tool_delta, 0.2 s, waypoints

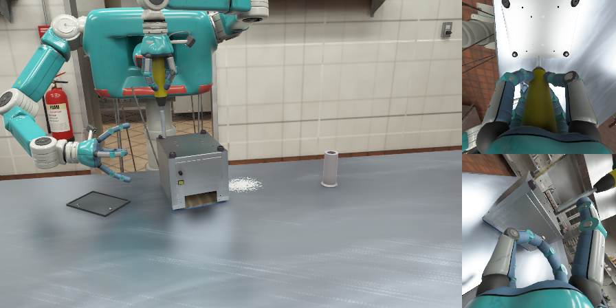R -296 334 975, 99 7 13, 15 -21 -97, 0, tips 0 -4 111, 75 0 122, 0 4 111, -75 0 122. L -188 149 975, 0 100 1, 90 0 -44, 25, tips 0 19 122, 19 0 123, 0 -20 122, -19 0 123. Base. Camera 1229, -1 33 94, 100 2 0

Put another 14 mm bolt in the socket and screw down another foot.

R499501499t500508493i500500500m500488490r500500500 L490482499500500530485t498473482i465502473m493536473r539502468 B500500500
